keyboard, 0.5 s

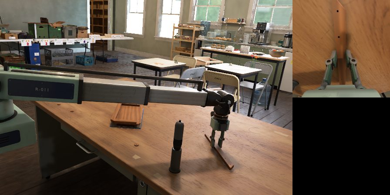R 369 554 1047, 0 100 0, 99 0 11, 24. Base. Camera 578, 2 31 95, 100 -6 0

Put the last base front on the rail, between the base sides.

> a56 r19 w54 e1 x24
